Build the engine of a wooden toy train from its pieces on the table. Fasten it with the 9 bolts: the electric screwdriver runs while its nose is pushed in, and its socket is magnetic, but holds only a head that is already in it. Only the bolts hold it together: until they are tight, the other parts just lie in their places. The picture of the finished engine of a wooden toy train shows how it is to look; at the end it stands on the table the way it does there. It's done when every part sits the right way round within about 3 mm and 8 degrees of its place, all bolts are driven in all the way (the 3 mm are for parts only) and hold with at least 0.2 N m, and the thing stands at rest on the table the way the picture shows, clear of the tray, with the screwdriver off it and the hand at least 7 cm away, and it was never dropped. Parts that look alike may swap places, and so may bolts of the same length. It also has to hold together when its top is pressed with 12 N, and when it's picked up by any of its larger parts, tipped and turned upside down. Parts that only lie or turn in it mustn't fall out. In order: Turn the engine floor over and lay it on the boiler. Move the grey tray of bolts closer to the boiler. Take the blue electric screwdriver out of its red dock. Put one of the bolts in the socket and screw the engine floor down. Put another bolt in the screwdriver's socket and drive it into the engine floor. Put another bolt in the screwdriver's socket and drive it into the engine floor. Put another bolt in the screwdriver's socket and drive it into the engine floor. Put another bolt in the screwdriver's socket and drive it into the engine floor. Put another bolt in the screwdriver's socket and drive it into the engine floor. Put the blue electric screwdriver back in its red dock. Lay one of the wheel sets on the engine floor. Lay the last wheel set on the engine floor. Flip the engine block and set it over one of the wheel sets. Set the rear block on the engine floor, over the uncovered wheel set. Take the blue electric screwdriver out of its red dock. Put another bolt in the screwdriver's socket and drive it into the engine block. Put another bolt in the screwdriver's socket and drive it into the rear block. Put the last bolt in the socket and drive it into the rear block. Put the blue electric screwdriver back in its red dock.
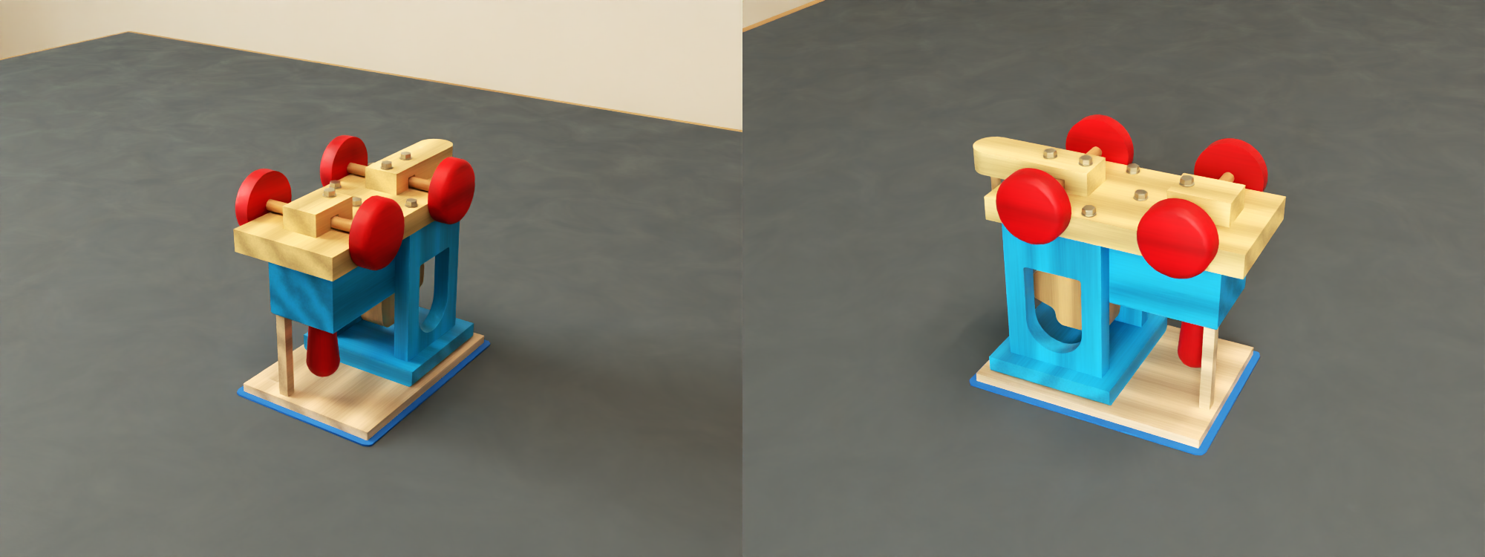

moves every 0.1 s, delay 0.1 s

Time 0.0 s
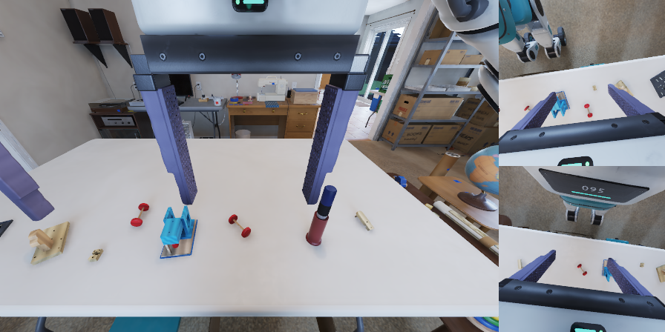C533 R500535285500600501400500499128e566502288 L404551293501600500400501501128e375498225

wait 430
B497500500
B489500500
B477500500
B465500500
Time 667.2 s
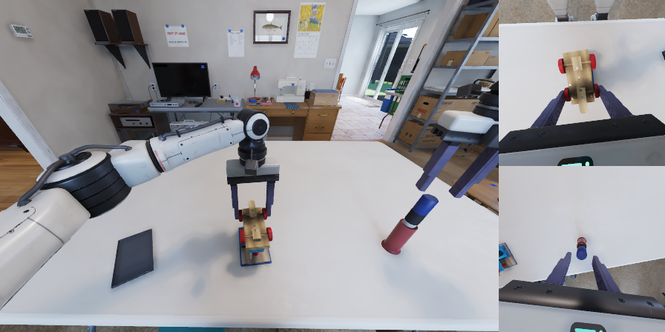C533 R609566323499600500594500465052e628523254 L502599333502600491401501490081e438541300

L500500500504500500500
L500500501507500501500
L500500501511500501500
L500500502514500501500
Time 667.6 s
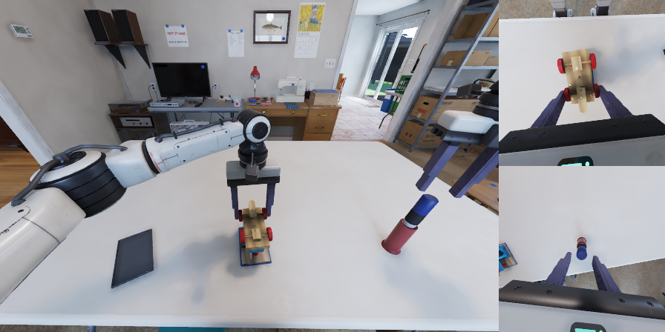C533 R609566323499600500594501465052e628523254 L502599333501600502401501490081e435541300

L500501502511500501500
L500501502506500501500
hold
hold
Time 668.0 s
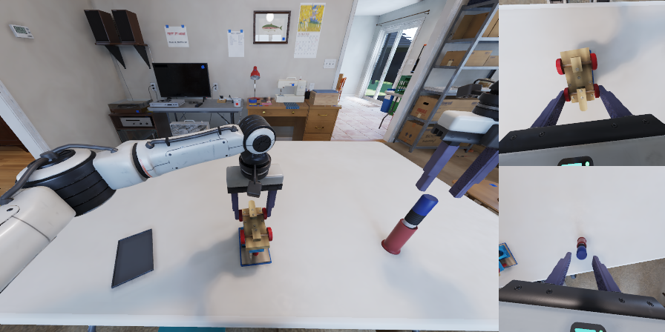C533 R609566323499600500594501465052e628523254 L502599334499599514400500490081e433540299

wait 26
L500501502500500500515
hold
hold
hold
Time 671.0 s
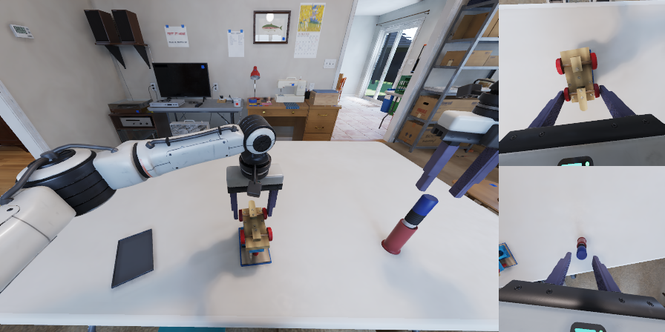C533 R609566323499600500594500465052e628523254 L502599334499599513400500490096e433540299

hold
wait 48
L500499500
L500497500
L500493499
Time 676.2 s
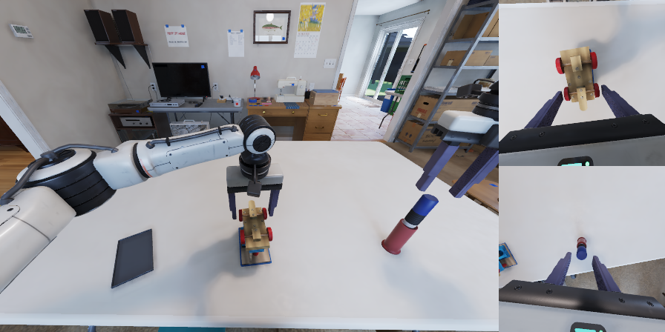C533 R609566323499600500594500465052e628523254 L502598334499599513400500490096e433540299

L500487498e499490500
Re500499500 L497481497
L492478496e492488498
L485478494
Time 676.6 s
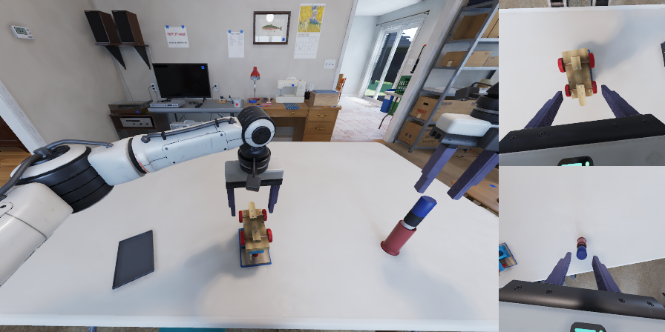C533 R609567323499600500594500465052e628523254 L500591333499599513400501490096e431536299

L476477493
L466483492
L458488492
L453493491
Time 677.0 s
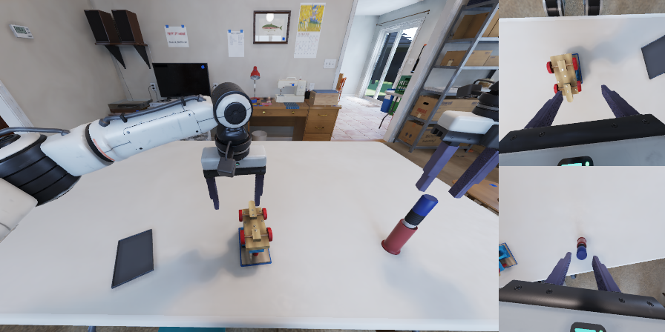C533 R609566323499600500594501465052e628523254 L486583329499599514400501490096e418533296

L452498491e456501484
L453501491
L453502491
L454506490
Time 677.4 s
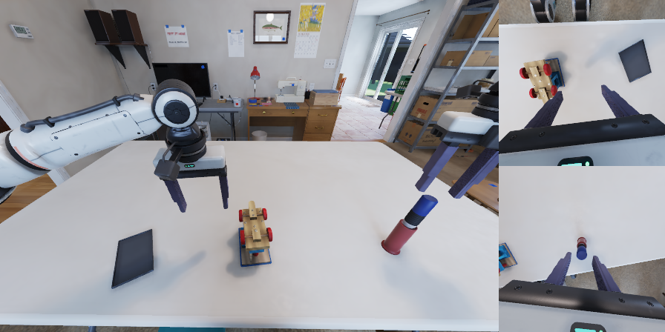C533 R609567323499600500594501465052e628523254 L465583326500599514400501490096e399535288

L457513491
L462519493
L467523494
L474522495
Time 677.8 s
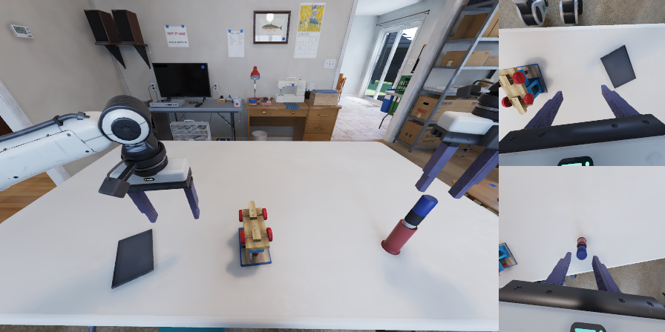C533 R609567323499600500594501465052e628523254 L448591322500599514400501490096e385540278

L483516496
L491509498
L496504499
hold
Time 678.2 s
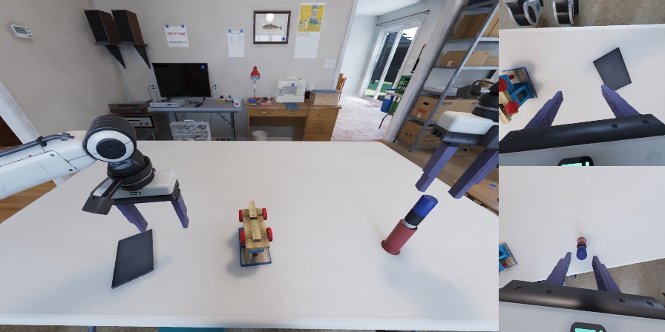C533 R609566323499600500594501465052e628523254 L443596321499599514400501490096e381542274

hold
hold
hold
hold
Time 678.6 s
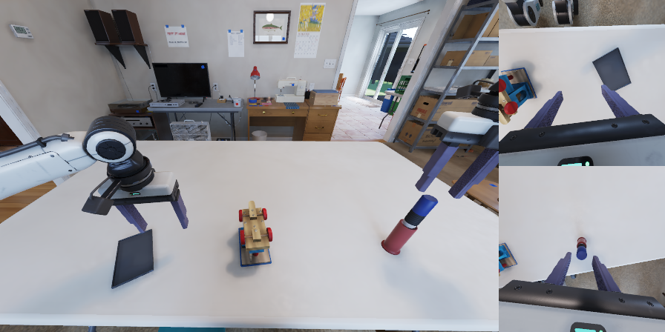C533 R609566323499600500594500465052e628523254 L443596321499599514400500490096e381542274

hold
hold
hold
hold
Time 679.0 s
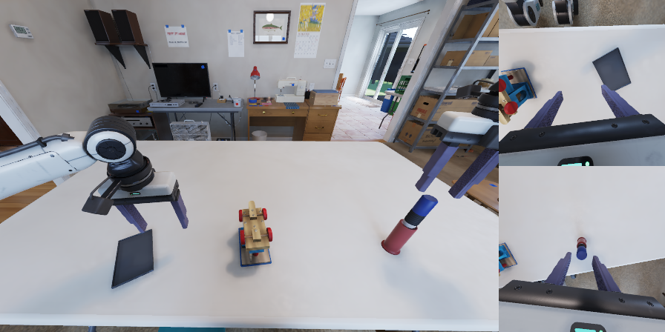C533 R609566323499600500594500465052e628523254 L443596321499599514400500490096e381542274

done
